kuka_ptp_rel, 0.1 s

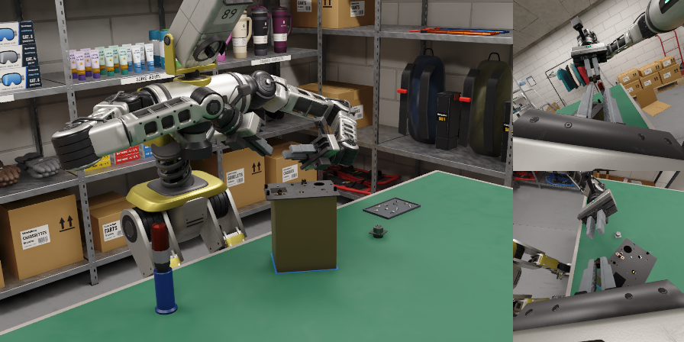R joints 88 51 -75 129 -74 53 -31, 337 -12 1032, 4 75 -66, 95 18 27, 9. L joints 31 66 -54 120 -4 46 -150, 329 83 1005, -2 -98 20, -78 -12 -62, 18. Torso joints 360. Base. Camera 1397 -947 1420, -73 62 -30, 66 75 -4

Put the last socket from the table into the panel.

R: PTP_REL {A1 3.88, A2 -4.85, A3 -2.45, A4 -2.15, A5 -2.34, A6 4.60, A7 9.98}
R: GRIP(0.0)
L: PTP_REL {A1 3.38, A2 3.60, A3 -0.10, A4 0.88, A5 -4.96, A6 0.89, A7 3.78}
